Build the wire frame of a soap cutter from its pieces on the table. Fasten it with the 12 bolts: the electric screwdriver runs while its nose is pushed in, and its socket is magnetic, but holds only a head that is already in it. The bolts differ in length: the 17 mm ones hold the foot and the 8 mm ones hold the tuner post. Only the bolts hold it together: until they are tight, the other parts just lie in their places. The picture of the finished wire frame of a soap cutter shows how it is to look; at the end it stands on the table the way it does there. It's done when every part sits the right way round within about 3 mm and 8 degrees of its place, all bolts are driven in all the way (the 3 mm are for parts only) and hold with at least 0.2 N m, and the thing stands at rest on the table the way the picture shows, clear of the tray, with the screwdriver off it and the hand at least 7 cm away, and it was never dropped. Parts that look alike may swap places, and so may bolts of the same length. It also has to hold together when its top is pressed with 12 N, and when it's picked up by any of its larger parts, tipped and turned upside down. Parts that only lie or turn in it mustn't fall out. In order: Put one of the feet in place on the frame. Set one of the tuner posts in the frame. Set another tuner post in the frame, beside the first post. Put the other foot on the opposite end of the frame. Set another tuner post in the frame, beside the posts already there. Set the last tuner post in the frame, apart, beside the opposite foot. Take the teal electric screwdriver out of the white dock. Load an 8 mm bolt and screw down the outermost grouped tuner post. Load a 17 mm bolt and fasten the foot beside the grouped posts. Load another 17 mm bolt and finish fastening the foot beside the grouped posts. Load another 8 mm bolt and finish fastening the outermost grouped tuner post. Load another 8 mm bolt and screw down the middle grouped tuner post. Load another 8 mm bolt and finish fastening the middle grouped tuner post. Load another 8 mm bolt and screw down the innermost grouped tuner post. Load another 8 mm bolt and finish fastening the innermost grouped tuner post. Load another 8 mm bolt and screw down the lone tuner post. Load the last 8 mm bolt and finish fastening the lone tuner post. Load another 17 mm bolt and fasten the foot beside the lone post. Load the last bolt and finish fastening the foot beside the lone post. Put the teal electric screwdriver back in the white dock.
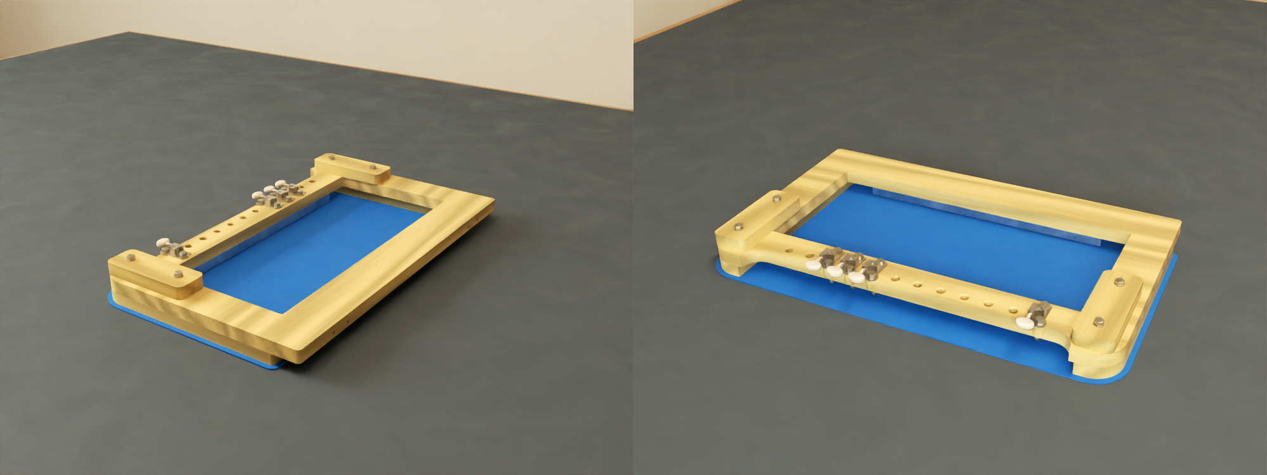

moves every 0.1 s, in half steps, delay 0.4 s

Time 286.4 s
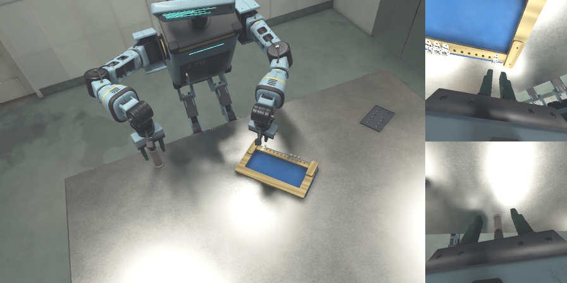C549 R413746456499600499412498452062e360700512 L523783492504596527414490549016e546719549

R467504573 Le500496500
R470520568
R480538549
R487556528
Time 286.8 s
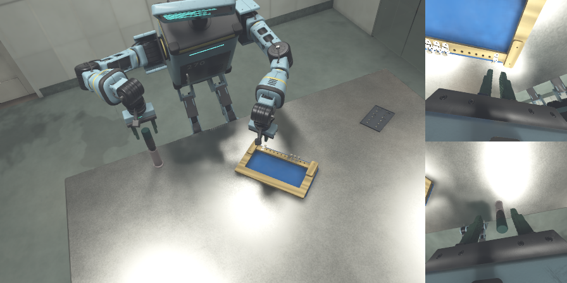C549 R408735469499600498406499465062e353697518 L523783491504596527414490549016e546719549

R493570511
R496574502
R498570500e492516503
R498560500
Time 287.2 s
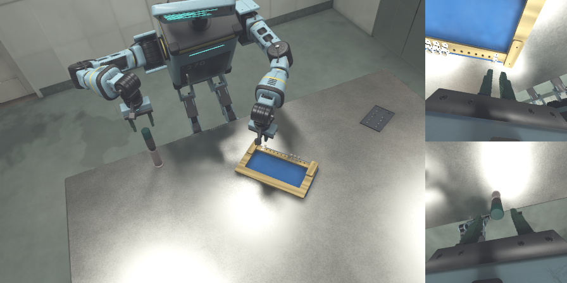C549 R403741481499600499406499467062e342701525 L523783491504596527414490549016e546718549

R500544500
R500530502
hold
hold
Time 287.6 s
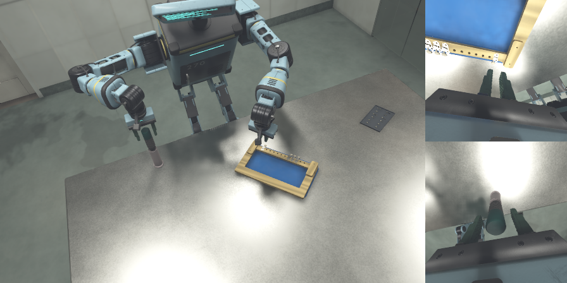C549 R402757482499600499406499466062e339707527 L523783491504596527414490549016e546718549

R500500500
hold
hold
hold
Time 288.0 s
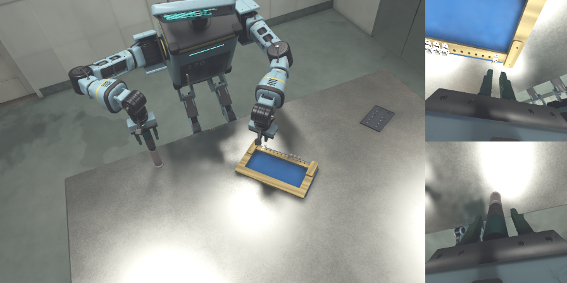C549 R402761482499600499406499466062e339708527 L523783491504596527414490549016e546718549

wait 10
R500502500
R500504500
R500508500
R500512502
R500516502
R500518500
R500514500
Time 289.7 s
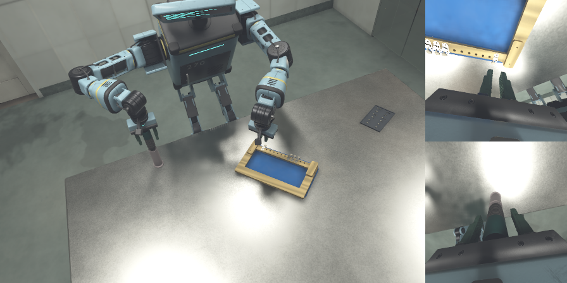C549 R402762482499600499406499466062e339708527 L523783491504596527414490549016e546718549

R500508500
R502504500
hold
R500504500
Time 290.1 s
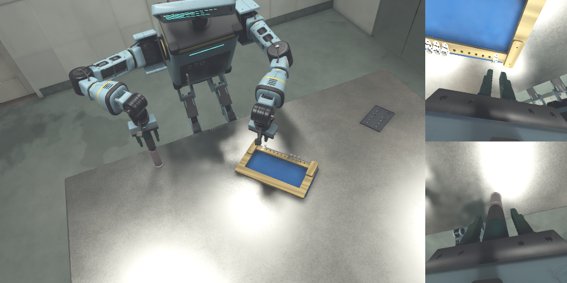C549 R402765482499600499406499466062e339709527 L523783491504596527414490549016e546718549

R500504500500500500460
R500504500500500500460
R500504500500500500460
R500504500500500500460
R500504500500500500464
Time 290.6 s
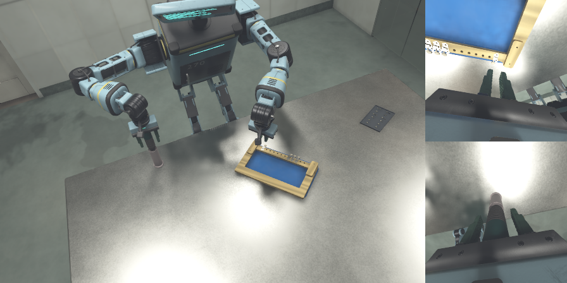C549 R402766482499600499406499466062e339710527 L523783491504596527414490549016e546718549

hold
hold
hold
hold
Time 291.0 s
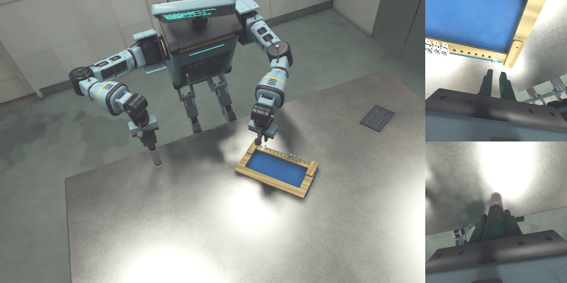C549 R402766482499600499406499466036e339710527 L523783491504596527414490549016e546718549

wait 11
R500500500
R500496500
R500484500
R500470500
R500452500
R498438502
R498428502e504474501
R498426500
R502422500
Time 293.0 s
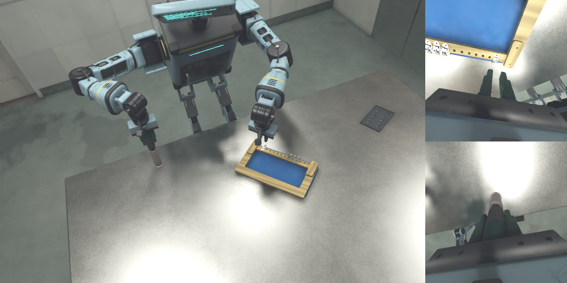C549 R402762482500600499406499466036e339709527 L523783491504596527414490549016e546718549

R506424501
R517434504
R531448508
R554464515500492500500e534468480
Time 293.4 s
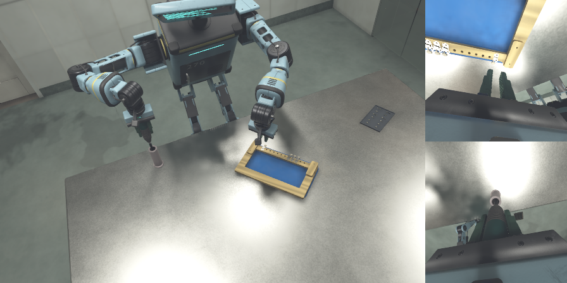C549 R401749482500600499406499466036e339705527 L523783491504596527414490549016e546718549

R575478521500484500500
R584492525500468500500
R586504525500450500500
R588508525500430500500e558482468
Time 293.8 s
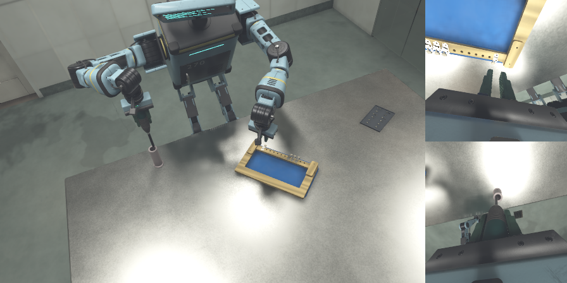C549 R405735483499600499406499467036e343700525 L523783491504596527414490549016e546718549

R588510527500416500500
R580508526500420500500
R565506522500432500500e549492476
R546504516502450500500
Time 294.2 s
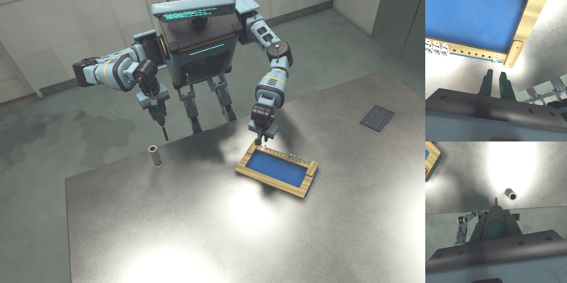C549 R422733488499600499416499446036e353694518 L523783491504596527414490549016e546718549

R530502510500468498500
R515502504500484500500
hold
hold
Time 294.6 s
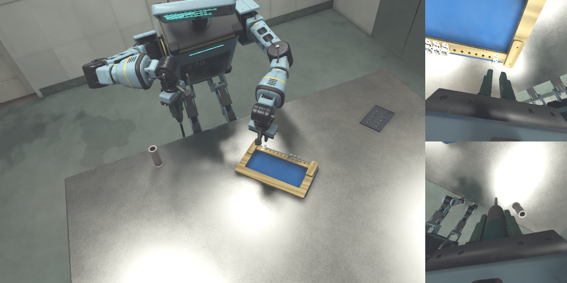C549 R439735493499600499459499409036e365692512 L523783491504596527414490549016e546718549

hold
hold
hold
hold
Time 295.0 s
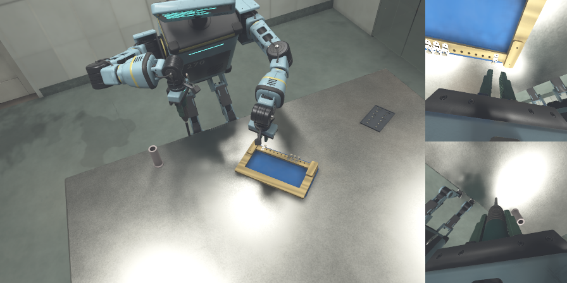C549 R443736495499600499474499404036e369692511 L523783491504596527414490549016e546718549

B501503500
B502506500
B504510500
B505513500
B506516500
B506518500
B507521500
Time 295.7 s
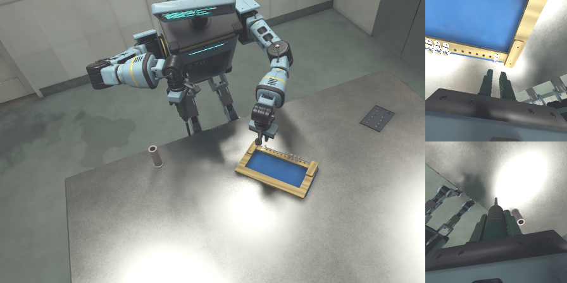C549 R445736495499600499473499404036e371692511 L525783491505596527414490549016e548718549

B509524500
B510527500
B511529500
B511531500
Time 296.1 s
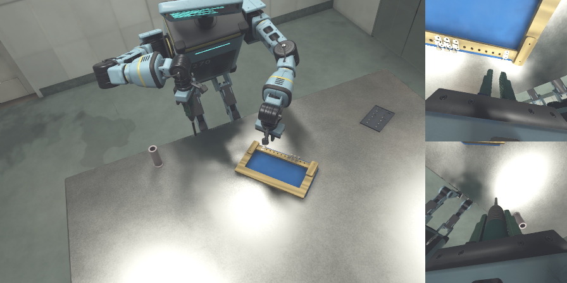C549 R451736495499600499473499404036e377692511 L531783491504596527414490549016e554718549

B512533500
B513534500
B513536500
B514537500
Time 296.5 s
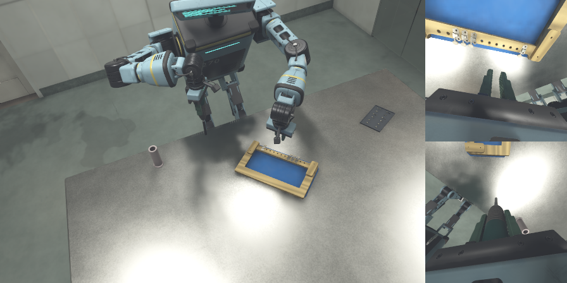C549 R465736495499600499473499404036e392692511 L545783491504596527414490549016e570718549

B514539499
B514539499
B514540500
B515540500
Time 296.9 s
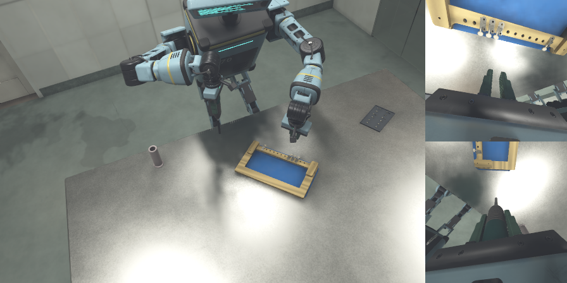C549 R479736495499600499473499404036e404692511 L559783491504596527414490549016e582718549

B515540500
B514539500
B514539500
B514538500
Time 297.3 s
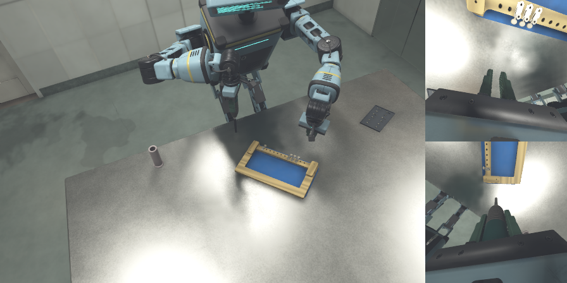C549 R499736495499600499473499404036e427692511 L579783491504596527414490550016e604718549

B514537500
B513536500
B512534500
B512532500
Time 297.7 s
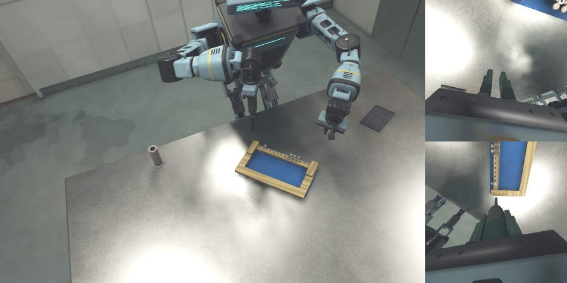C549 R515736495499600499473499404036e440692511 L595783491504596527414490550016e618718549

B511530500
B510529500
B509526500
B509523500
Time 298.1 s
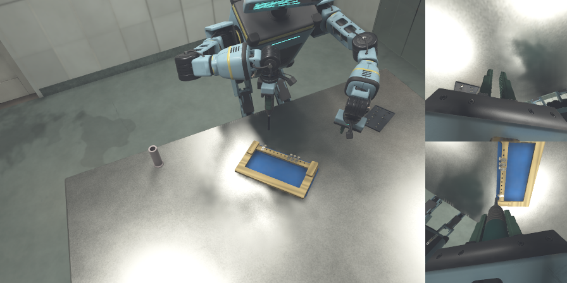C549 R531736495499600499473499404036e457692511 L611783491504596527414490550016e634718549

B508520500
B507518500
B505515500
B504512500
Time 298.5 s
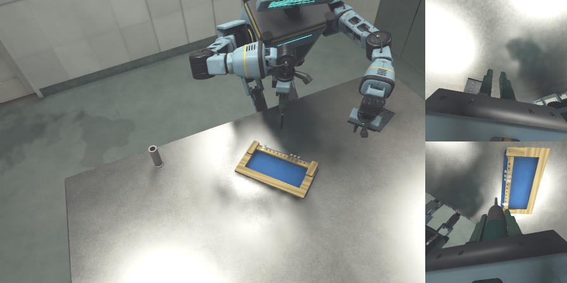C549 R545736495499600499473499404036e470692511 L625783492504596527414490550016e647718549

B503508500
B502505500
hold
hold
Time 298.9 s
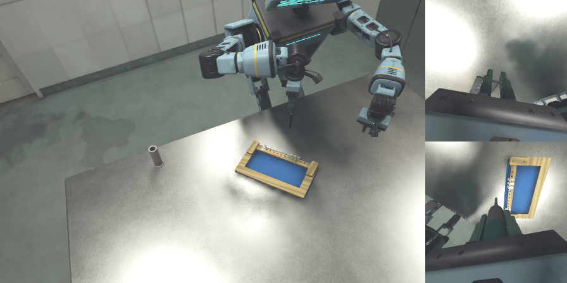C549 R553736495499600499473499404036e478692511 L633783491504596527414490550016e656718549

hold
hold
hold
hold
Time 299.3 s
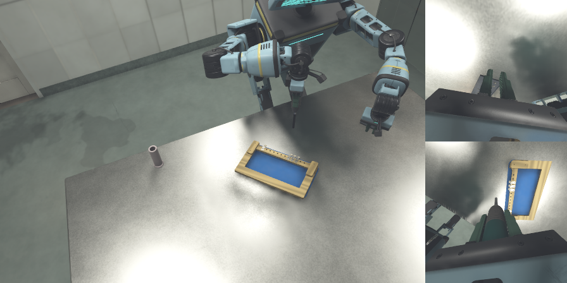C549 R556736495499600499473499404036e481692511 L635783491504596527414490550016e658718549

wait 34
L505500505498494498500
L512498515496488497493
L526496527491476495500
L537496540487462496500
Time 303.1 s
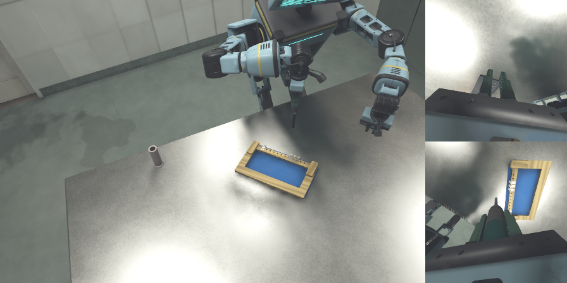C549 R555736495499600499473499404036e481692511 L635783491504596527414490550016e658718549

L549496554485450494500
L557498565483440494500e600472572
Re500500500 L561498569481436494500
L561496569481436496500e590478587
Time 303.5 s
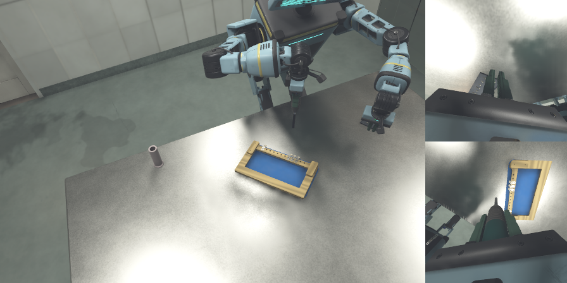C549 R555736495499600499473499404036e481692511 L639783495504597523408495538008e670715554

L555502566486442498500
L547492550486448500500
L535496536490462501500
L525498523494476501500
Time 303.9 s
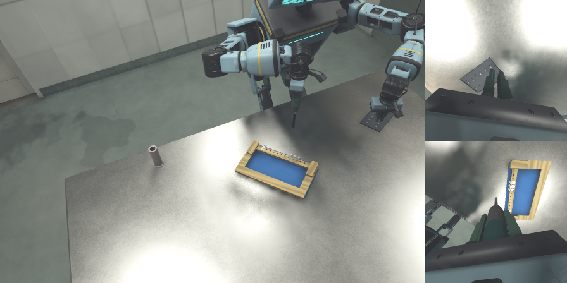C549 R555736495499600499473499404036e481691511 L650782507502599512400501501008e686711566

L513498510498488500500
L504500503
hold
hold
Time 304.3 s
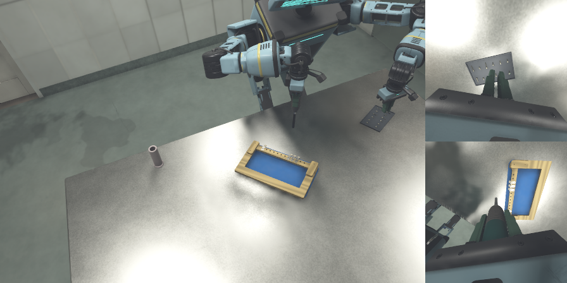C549 R555736495499600499473499404036e481693511 L660781518499600501407500464008e699709582

hold
hold
hold
hold
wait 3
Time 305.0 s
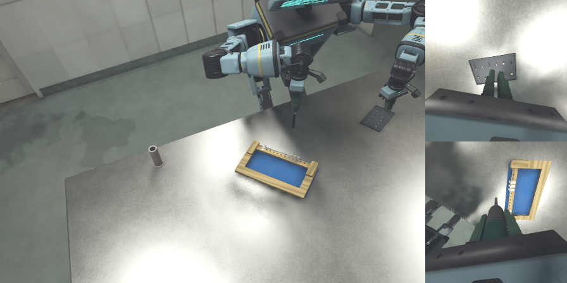C549 R555736495499600499473499404036e481693511 L662781520499600501409500459008e701709584

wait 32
L498502502500498500500
L495508507500488498500
L488520514498474498500
L477540521496456497500e500506498
L471556526496444497500
L475560523496450497500
L482554518496464497500
L491538511498482498500
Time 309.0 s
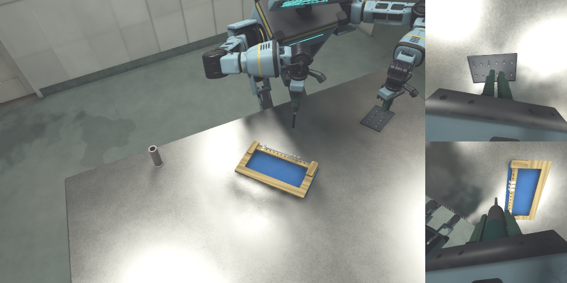C549 R555736495499600499473499404036e481693511 L660785522500600499415500447008e701710584

L499522504
hold
hold
L500500500
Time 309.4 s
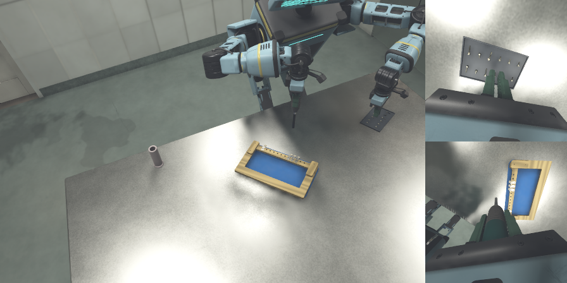C549 R555736495499600499473499404036e481693511 L655796526504600497436500423008e700714583

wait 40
L500504500
L500506500
L500510502
L500512502
L500512500
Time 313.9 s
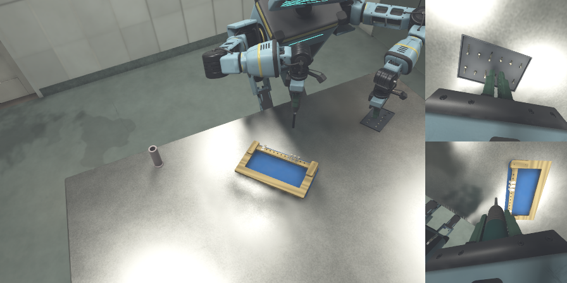C549 R555736495499600499473499404036e481693511 L655798526504600497437500423008e700715582

L500510498
hold
L500504500
hold
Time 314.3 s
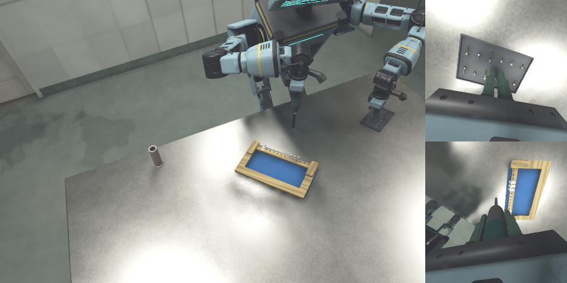C549 R555736495499600499473499404036e481693511 L655800527504600497437500423008e700717582

hold
hold
L500502500500500500492
hold
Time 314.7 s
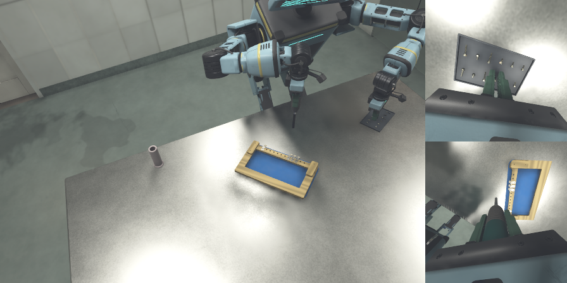C549 R555736495499600499473499404036e481693511 L655802526504600497437500423008e700717582

hold
hold
hold
hold
hold
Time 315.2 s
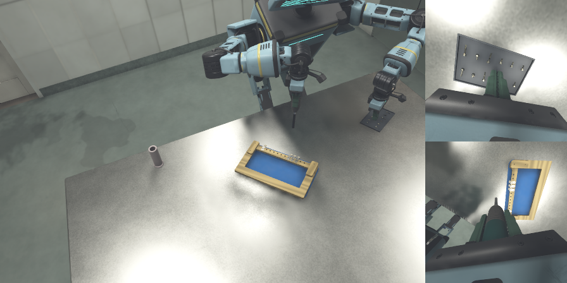C549 R555736495499600499473499404036e481693511 L655802526504600497437500423002e700717582

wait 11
L500498502
L500490502e500488500
L498474500500500502500
L492460497501498504500
L474454489500492512500
L456458484501488524500
L428468473505482538500e490506487
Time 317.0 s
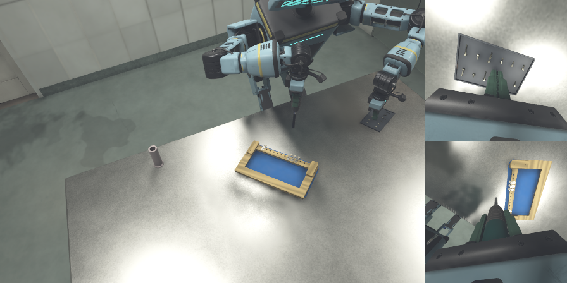C549 R555736495499600499473499404036e481693511 L655801526504600497437500423002e700716582

L405478464506478548500
L392482459507474554500
L392484463511474555500
L394478463513476555500e480542472
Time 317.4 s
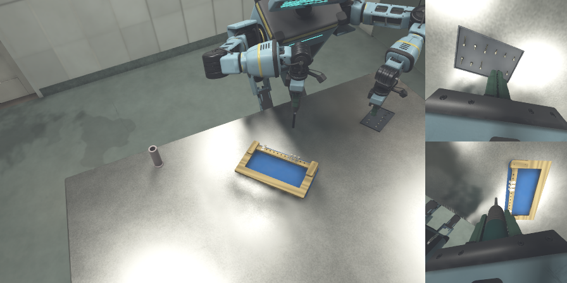C549 R555736495499600499473499404036e481692511 L648791524491600498442493419002e699715581

L396480463515476553500
L396480461517478554500
L394476459519480556500
L392480461523482555500
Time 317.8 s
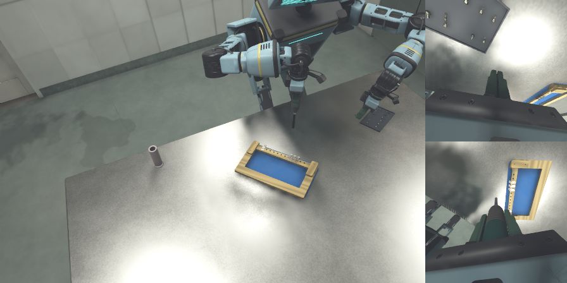C549 R555736495499600499473499404036e481692511 L625787516454589500464481409002e695723575

L390478462525482553500e444570469
L393482467522486548500
L398486475517490540500
L409496485514494528500e443544477
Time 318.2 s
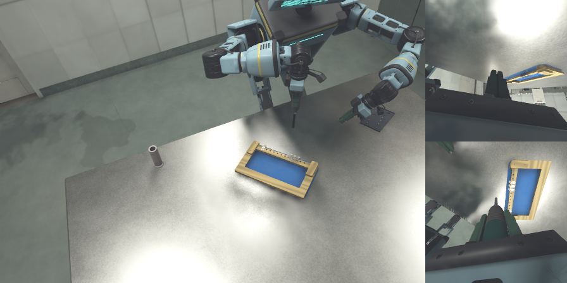C549 R555736495499600499473499404036e481693511 L606783508427568501483484403002e689733570

L424500492508496515500
L447504497503498506500
L468504500
L488504502
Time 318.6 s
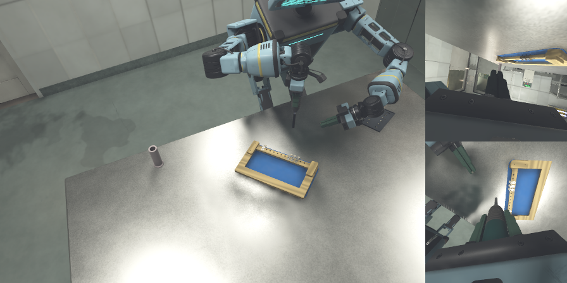C549 R555736495499600499473499404036e481692511 L583779501408539502497497400002e676747564

L496502502
hold
hold
hold
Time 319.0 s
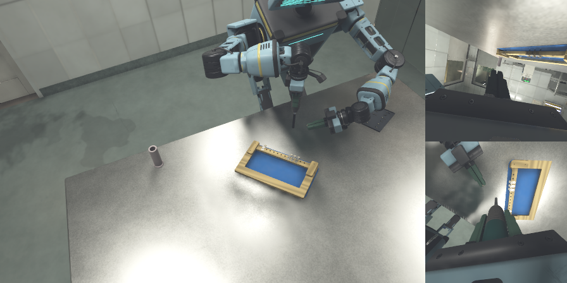C549 R555736495499600499473499404036e481692511 L570779500405532502498500400002e668751560

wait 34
R500498500500496500500
R502496502498488500500
R507496505496474501500
R511496511494456501500
R514494512492440501500
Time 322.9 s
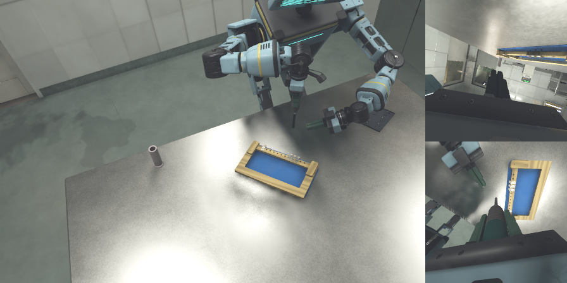C549 R555736495499600499474499404036e481692511 L570779500405532502498500400002e668751560

R518492516490422503500e512496496
R522494517489414505500
R522494517489416507500
R524498517489424507500e520496495
